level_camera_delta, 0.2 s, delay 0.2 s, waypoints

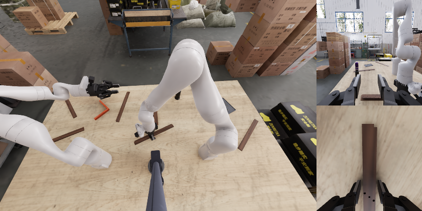R -56 788 286, 0 100 0, -44 0 90, 38. L -260 515 471, 100 0 8, 8 0 -100, 38. Camera 814, 0 83 56, 100 0 0

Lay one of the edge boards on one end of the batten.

R500500500500500501480 L500500500
